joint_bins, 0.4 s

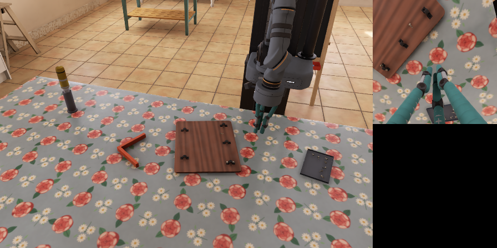R joints 0 -6 13 138 -16 33 -100, 464 8 65, 2 -7 -100, -97 -25 0, 14. Torso joints 658. Base. Camera 1396 16 766, -76 -25 -60, -31 95 -1

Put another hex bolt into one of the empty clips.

122 155 130 130 133 122 215 29 128 128 128 128
